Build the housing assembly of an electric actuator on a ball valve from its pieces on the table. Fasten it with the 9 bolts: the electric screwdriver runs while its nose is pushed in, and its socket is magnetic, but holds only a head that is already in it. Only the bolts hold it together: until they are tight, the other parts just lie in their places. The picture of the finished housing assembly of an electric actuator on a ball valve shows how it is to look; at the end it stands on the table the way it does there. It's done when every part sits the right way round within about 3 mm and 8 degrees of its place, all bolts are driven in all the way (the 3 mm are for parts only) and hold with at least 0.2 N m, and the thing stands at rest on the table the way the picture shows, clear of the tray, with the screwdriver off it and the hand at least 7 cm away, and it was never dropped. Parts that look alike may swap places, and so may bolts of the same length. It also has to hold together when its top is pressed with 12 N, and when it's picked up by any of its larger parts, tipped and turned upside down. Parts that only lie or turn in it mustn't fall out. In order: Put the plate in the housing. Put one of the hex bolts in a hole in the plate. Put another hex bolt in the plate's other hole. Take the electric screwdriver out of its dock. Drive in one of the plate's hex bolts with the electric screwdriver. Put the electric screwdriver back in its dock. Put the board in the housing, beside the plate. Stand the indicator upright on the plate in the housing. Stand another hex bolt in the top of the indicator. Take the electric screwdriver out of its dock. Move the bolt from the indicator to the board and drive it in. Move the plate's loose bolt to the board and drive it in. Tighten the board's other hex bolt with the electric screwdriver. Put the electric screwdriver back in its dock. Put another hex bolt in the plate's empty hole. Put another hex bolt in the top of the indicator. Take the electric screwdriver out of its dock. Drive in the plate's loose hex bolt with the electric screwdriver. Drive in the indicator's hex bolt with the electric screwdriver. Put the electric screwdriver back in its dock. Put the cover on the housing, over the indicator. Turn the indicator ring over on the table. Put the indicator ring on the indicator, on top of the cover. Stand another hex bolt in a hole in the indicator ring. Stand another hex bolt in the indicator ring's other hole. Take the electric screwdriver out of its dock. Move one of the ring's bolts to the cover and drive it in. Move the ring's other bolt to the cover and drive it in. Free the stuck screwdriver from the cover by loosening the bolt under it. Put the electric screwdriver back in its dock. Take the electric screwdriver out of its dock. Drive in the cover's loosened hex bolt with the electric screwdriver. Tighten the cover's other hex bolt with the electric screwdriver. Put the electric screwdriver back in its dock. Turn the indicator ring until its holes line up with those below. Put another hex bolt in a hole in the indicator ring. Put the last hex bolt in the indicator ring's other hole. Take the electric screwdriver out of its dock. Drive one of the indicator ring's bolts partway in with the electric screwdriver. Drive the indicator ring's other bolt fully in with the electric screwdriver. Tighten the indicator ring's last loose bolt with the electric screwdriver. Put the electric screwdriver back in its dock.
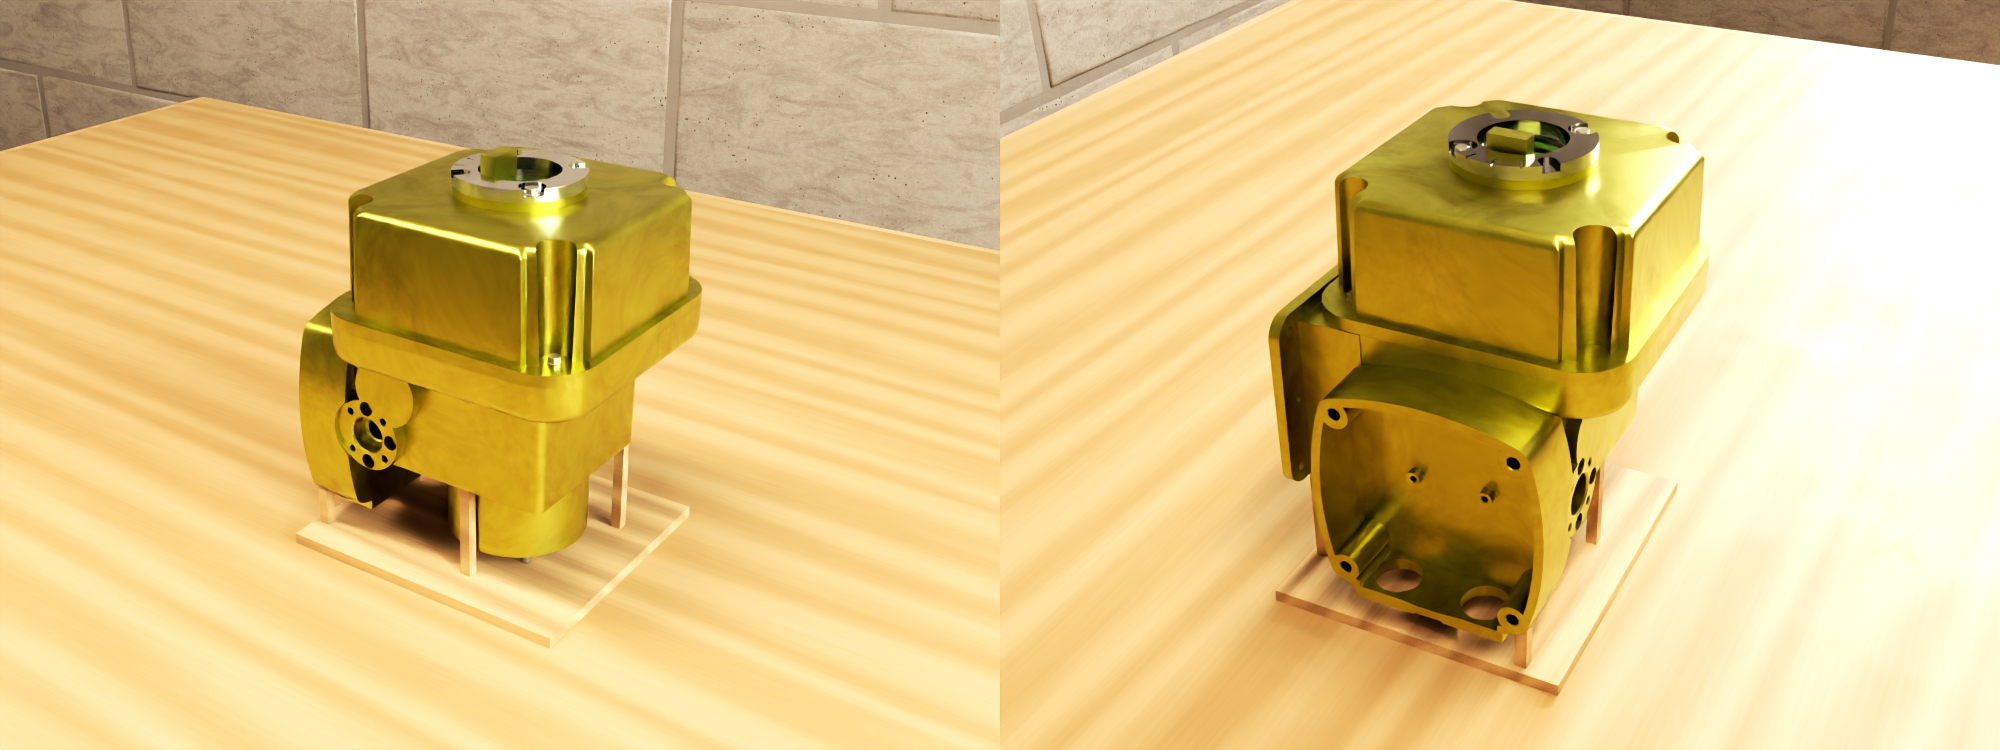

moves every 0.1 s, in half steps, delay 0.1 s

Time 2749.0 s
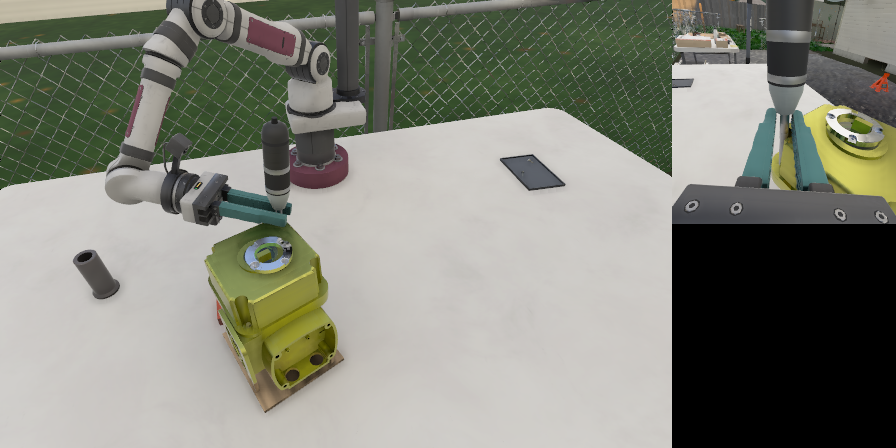C541 R479590359597515479479500402017

R500500496500536500500
R500500496500538500500
R497500495500538500500
R497500495500538500500
R498502496501538502500
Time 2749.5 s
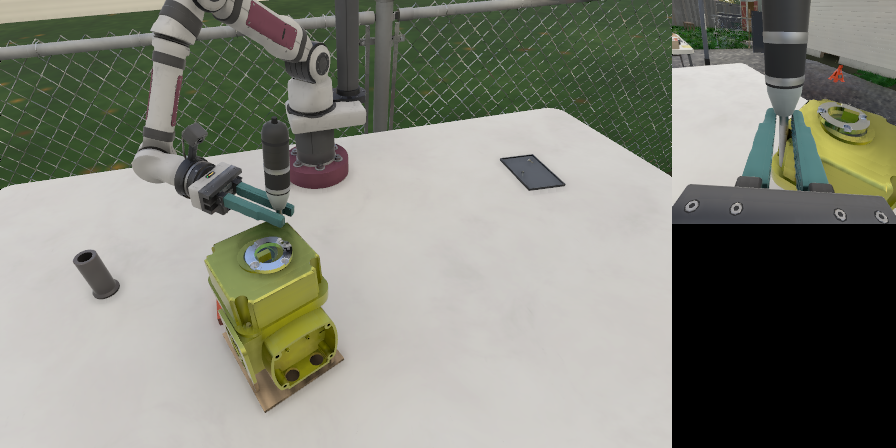C541 R479589358585514449449500414017

R498502496501536502500
R497500495500536500500
R497498495500538500500
R497498495500538500500
R497500495500538500500
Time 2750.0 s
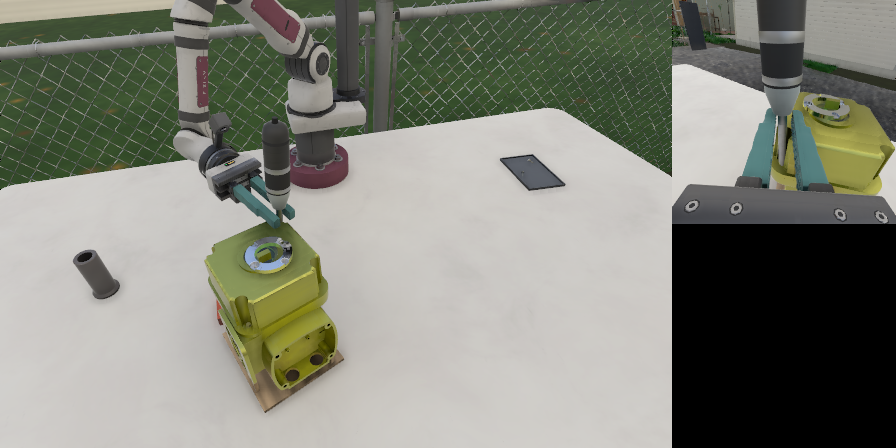C541 R478589357562515423422500437017

R497500495500538500500
R495502496502538499500
R494500497500538500500
R495500498500538500500
R496500500500528500500
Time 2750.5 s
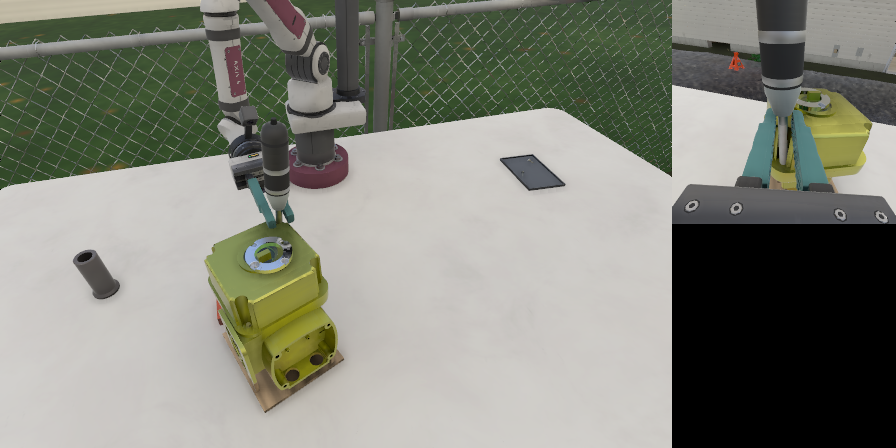C541 R477590356532515407406500467017

hold
hold
R500500500500500500483
R500500500
hold
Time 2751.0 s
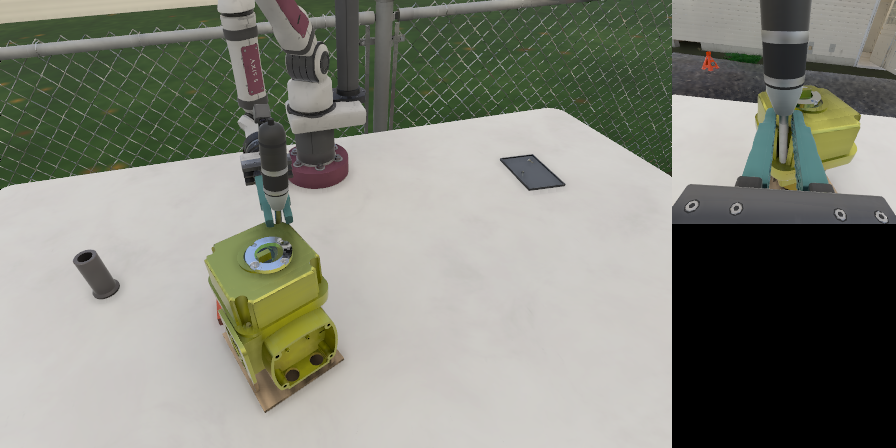C541 R476590356524515404403500476016

hold
R503500501
hold
hold
R504500503500490496500
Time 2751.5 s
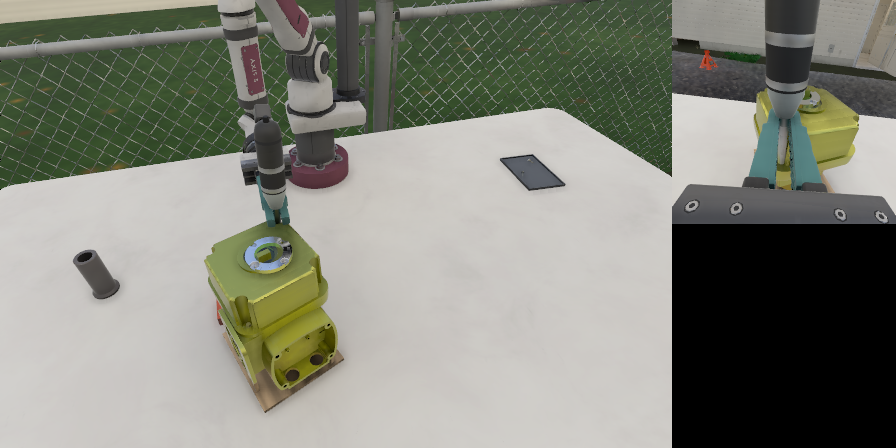C541 R476590355523516404403498476010

R506500503500476496500
R506500503500466496500
R505500504500464496500
R505500504500466496500
R505500504501466497500
